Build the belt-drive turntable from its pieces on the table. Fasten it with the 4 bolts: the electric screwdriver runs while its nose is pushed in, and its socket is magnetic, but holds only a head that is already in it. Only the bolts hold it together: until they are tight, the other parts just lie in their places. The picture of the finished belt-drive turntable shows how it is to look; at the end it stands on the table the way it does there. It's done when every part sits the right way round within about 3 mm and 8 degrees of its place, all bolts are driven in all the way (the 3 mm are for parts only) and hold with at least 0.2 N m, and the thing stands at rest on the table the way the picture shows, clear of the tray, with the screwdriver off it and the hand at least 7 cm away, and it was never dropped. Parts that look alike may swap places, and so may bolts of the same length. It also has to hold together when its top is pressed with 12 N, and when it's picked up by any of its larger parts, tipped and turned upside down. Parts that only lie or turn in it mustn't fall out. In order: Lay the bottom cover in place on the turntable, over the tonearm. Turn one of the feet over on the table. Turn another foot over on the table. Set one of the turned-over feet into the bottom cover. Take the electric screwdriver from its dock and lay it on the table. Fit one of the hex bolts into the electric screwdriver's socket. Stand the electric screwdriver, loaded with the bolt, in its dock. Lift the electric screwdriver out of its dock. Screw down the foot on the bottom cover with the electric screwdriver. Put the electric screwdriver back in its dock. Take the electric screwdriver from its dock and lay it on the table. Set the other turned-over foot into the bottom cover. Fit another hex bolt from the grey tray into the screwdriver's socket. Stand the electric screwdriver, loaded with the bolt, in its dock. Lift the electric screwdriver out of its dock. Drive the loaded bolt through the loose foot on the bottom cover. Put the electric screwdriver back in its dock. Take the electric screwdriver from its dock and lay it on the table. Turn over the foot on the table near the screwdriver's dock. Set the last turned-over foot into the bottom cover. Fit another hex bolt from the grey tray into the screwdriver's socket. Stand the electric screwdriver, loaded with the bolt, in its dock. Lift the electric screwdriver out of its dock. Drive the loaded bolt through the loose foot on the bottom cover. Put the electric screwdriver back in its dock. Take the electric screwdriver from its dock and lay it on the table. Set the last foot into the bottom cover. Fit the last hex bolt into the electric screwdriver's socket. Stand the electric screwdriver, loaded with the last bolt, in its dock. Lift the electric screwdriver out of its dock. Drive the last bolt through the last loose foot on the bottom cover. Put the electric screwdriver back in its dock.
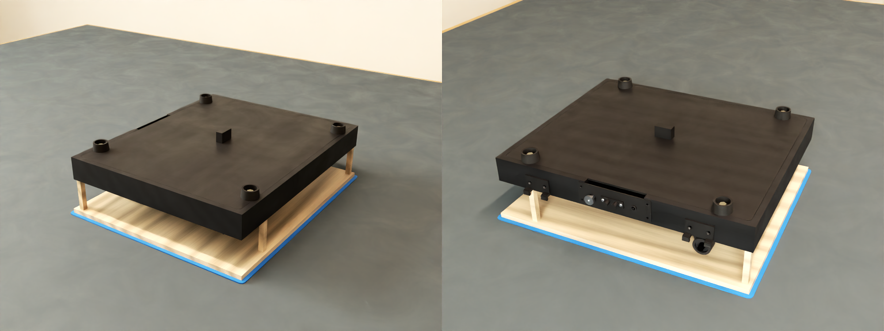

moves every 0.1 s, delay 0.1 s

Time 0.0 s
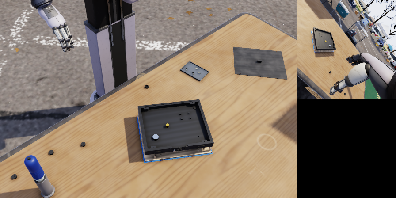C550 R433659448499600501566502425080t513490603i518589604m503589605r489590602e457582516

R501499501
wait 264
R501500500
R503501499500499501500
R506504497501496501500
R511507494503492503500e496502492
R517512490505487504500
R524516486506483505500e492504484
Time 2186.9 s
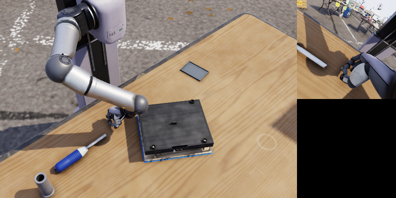C550 R468749428480595476436506577000t515533590i516544591m506537556r491535550e432670426

R500476502e491492501
hold
hold
hold
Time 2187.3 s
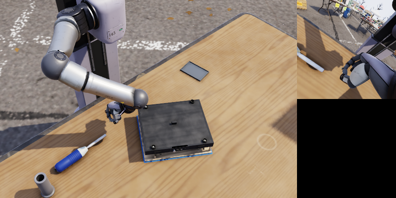C550 R468744428480595476436506577000t515533590i516544591m506537556r491535550e430668427

hold
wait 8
Rt501503499
hold
R500500498
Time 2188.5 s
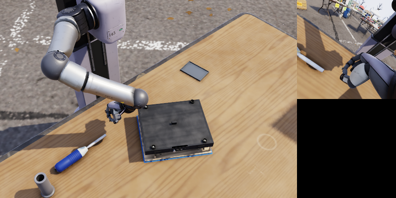C550 R468744428480595476436506577000t515533590i516544591m506537556r491535550e430668427

R500502495500499502500
R500505490500498504500
R500507485500497505500
R500508484499497506500
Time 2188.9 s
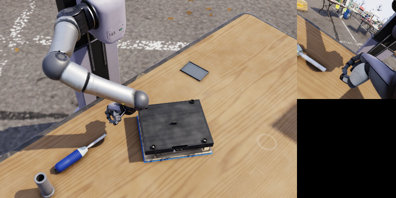C550 R468745425477594476435504576000t515533590i516544591m506537556r491535550e432669426

R500507485499497505500
R500505489
hold
hold
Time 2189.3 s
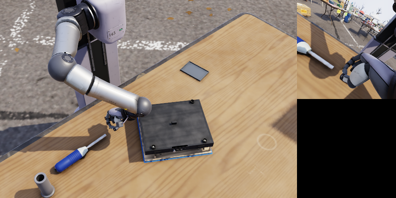C550 R468747421474593475433501574000t515533590i516544591m506537556r491535550e435670426

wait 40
R500500501
R498504499
R496509497500500501500
R494512495
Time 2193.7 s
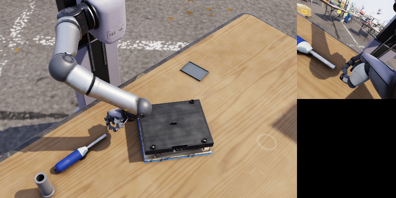C550 R468748421474593475433501574000t515533590i516544591m506537556r491535550e436671426

R494512494499499501500
R495509495
hold
hold
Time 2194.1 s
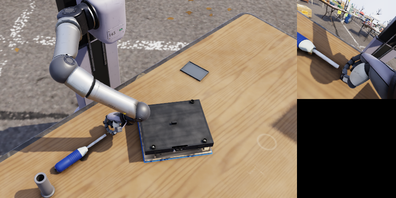C550 R466751419473593474433501574000t515533590i516544591m506537556r491535550e436672426

R499500500500500500500
hold
R500499501
hold
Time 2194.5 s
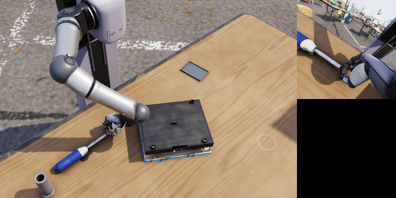C550 R466752418473593474432501574000t515533590i516544591m506537556r491535550e436672426

hold
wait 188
B500497500
B500495500
hold
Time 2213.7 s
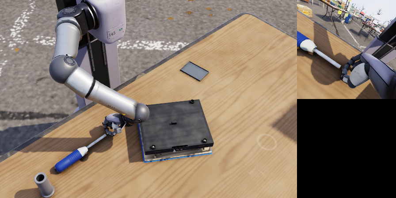C550 R465751418473593474432501574000t515533590i516544591m506537556r491535550e435672426

hold
hold
hold
hold
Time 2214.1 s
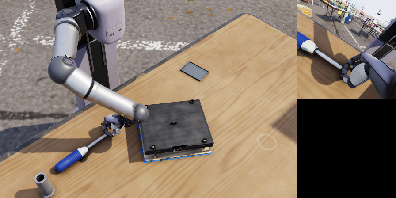C550 R465751418473593474432501574000t515533590i516544591m506537556r491535550e435672425

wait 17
R500499500
hold
R499499500
hold
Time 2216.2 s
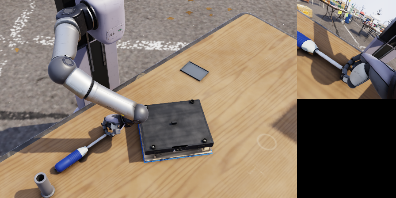C550 R465751417473593474433501574000t515533590i516544591m506537556r491535550e435672425

R499500501
hold
hold
hold
R500500501
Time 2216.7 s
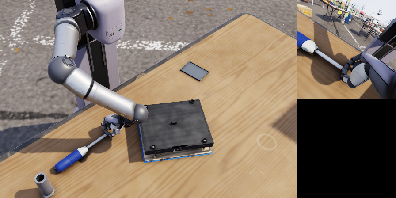C550 R464752417473593474432501574000t515533590i516544591m506537556r491535550e435672425

hold
R499500500
hold
R499500500
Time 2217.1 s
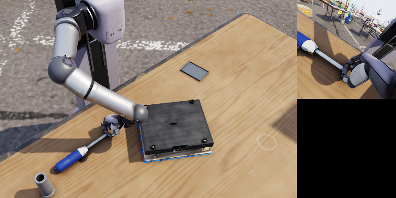C550 R464752417473593474432501574000t515533590i516544591m506537556r491535550e435672425

R500500501
hold
R500500501
hold
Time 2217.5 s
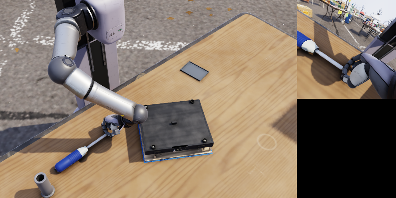C550 R464752417473593474432501574000t515533590i516544591m506537556r491535550e435672425

hold
hold
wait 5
Re544453514
hold
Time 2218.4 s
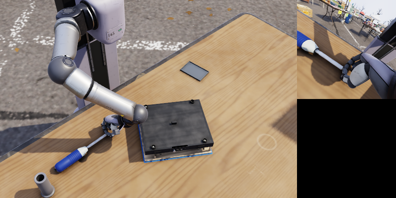C550 R464752418473593475432500574000t515533590i516544591m506537556r491535550e436671426

hold
Rt501503499
hold
hold
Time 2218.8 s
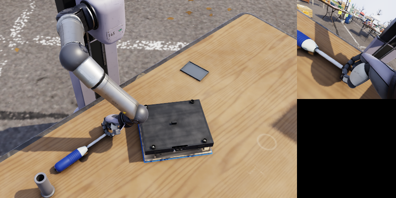C550 R464752418473593474432501574000t515533590i516544591m506537556r491535550e446661429

hold
R499500500
hold
hold
hold
